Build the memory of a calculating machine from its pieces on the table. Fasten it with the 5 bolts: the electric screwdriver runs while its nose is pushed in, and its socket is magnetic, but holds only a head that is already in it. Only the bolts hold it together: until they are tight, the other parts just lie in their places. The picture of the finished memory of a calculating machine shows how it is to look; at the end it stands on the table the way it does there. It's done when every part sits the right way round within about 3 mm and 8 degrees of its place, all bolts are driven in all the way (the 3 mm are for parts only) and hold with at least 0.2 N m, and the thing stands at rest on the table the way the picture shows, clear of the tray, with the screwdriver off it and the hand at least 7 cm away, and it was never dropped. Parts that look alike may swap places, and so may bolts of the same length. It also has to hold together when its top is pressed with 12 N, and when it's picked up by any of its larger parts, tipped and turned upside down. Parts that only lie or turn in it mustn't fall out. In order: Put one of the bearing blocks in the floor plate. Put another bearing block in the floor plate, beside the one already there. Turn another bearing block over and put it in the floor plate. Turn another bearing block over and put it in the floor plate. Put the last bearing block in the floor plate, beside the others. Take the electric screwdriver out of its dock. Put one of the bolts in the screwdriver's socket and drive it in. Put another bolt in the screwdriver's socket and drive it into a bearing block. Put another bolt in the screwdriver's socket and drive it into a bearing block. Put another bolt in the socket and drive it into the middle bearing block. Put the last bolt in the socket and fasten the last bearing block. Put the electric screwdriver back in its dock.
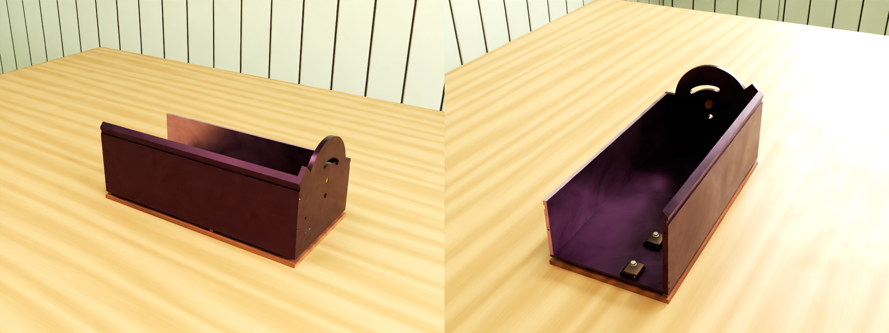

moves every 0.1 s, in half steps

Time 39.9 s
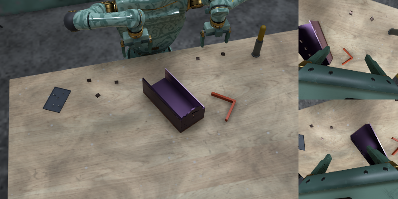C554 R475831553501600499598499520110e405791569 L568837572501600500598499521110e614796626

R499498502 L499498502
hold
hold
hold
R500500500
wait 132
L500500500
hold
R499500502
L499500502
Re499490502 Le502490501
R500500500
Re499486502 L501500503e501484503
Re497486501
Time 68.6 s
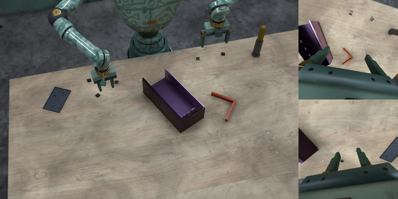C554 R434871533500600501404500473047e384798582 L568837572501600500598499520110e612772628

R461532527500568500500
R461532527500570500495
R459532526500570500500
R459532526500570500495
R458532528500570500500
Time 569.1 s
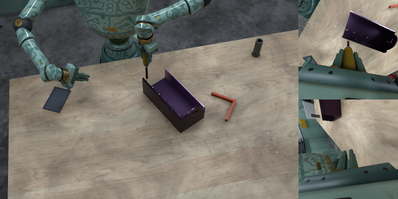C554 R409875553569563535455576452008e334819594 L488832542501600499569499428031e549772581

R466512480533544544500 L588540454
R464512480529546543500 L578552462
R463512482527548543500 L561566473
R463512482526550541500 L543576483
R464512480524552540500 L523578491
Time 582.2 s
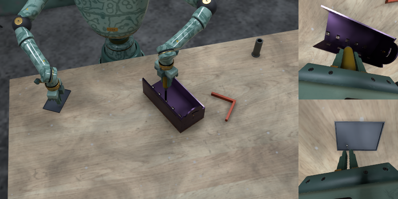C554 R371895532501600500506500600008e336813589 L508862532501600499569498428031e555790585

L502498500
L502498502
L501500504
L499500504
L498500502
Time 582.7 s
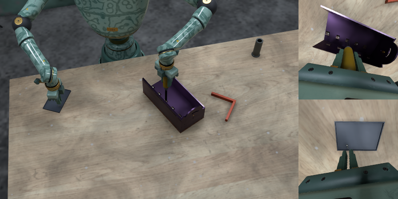C554 R371895532501600500506500600008e336813589 L508863532501600499569498428031e555790585

L498502500
L500502500
L502504500
L502506500
L502506502
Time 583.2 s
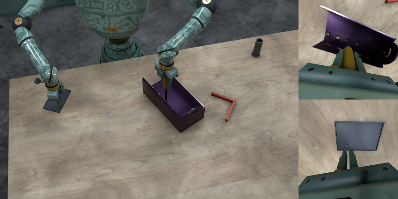C554 R371895532501600500506500600008e336813589 L508863532501600499569498428031e555790585

L502508502
hold
hold
hold
hold
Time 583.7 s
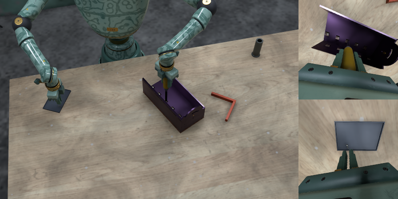C554 R371896532501600500506500600008e336813589 L508864532501600499569499428031e555791585

hold
hold
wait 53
L500498502
hold
hold
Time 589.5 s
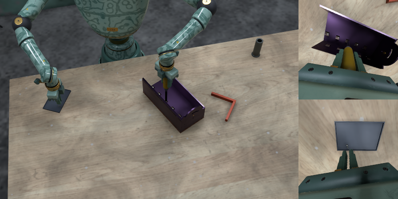C554 R371895532501600500506500600008e336813589 L508864532501600499569498428031e555791585

L498498500
hold
L500498500
hold
L502498500
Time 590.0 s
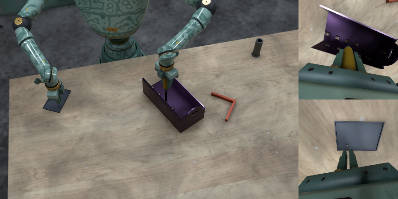C554 R371895532501600500506500600008e336813589 L508864532501600499569499428031e555791585

L502498502
hold
L500500502
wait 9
L500502500
L500506500
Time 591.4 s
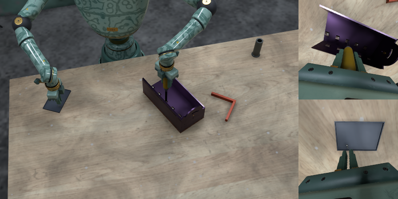C554 R371895532501600500506500600008e336813589 L508865532501600499569499428031e555791585

L500508502
hold
L500508500
L500508500
L500508500
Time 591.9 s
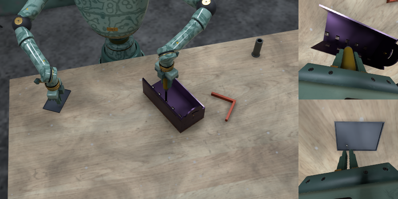C554 R371895532501600500506500600008e336813589 L508865532501600499569499428031e555791585

L500508502
hold
L500510502
hold
hold
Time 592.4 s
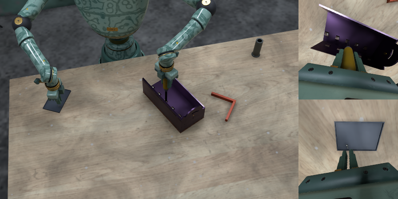C554 R371895532501600500506500600008e336813589 L508866532502600499569498428031e555791585

L500508500
L500510500
hold
hold
hold
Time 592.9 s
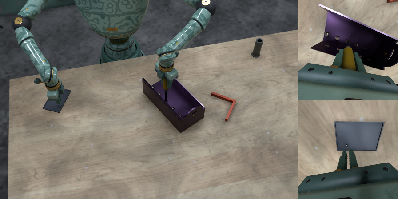C554 R371895532501600500506500600008e336813589 L508866532502600499569498428031e555791585

hold
hold
hold
hold
Le502536511
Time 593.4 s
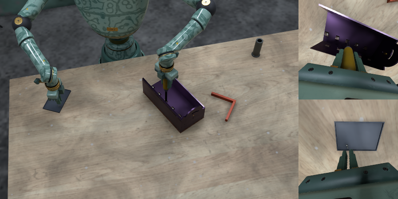C554 R371895532501600500506500600008e336813589 L508866532501600499569498428031e555792585

L500510502
R502500500
hold
hold
L500510500
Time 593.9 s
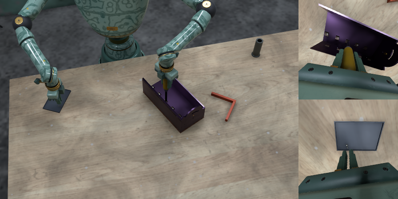C554 R371896532501600500506500600008e337813589 L508866532502600499569498428031e555796586

hold
hold
hold
hold
L500510502
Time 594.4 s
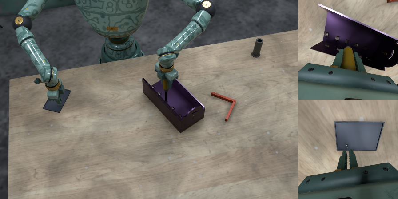C554 R371895532501600500506500600008e337813589 L508866532501600499569499428031e555796586

hold
hold
R500500500
L502510500
hold
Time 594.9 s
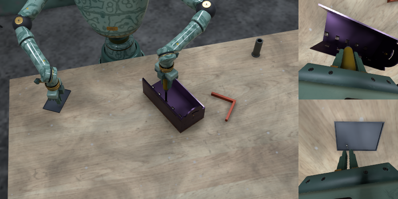C554 R371895532501600500506500600008e337813590 L508867532501600499569498428031e555796586

hold
L500510502
hold
hold
hold
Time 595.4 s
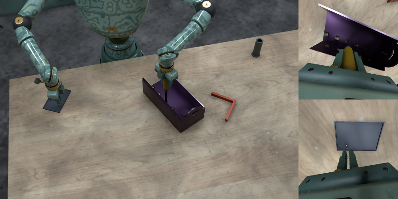C554 R371895532501600500506500600008e337813590 L508867532501600499569498428031e555796586

L500510500
hold
hold
hold
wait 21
R498502500500500500503
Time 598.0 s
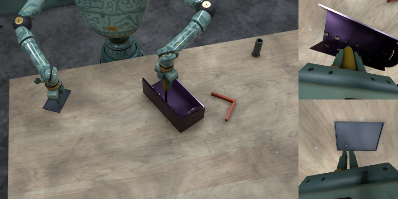C554 R371895532501600500506500600008e337813590 L508867532501600499569498428031e555796586

R492510498500500500503
R486520497500500500491
R487528495
R489530495
R494522499
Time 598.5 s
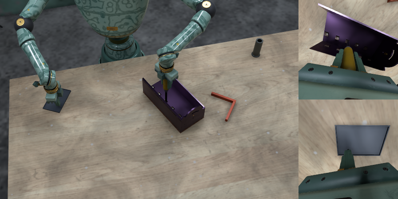C554 R368900531501600500506500600000e338816590 L508867532501600499569498428031e555796586

R498510498
R500506498
R502504500
R502502500
hold
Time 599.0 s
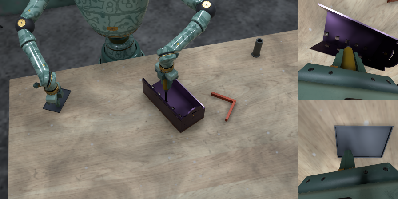C554 R368903531501600500506500600000e339817590 L508867532501600499569498428031e555796586

hold
hold
hold
hold
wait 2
R498502502
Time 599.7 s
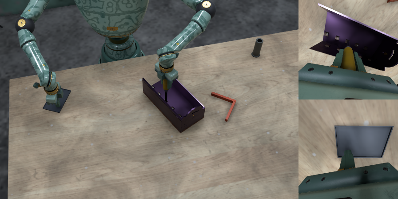C554 R368903531501600500506500600000e339817590 L508867532501600499569498428031e555796586

R493502505
R488502508
R488500508
R491496504
R496488501500502500514
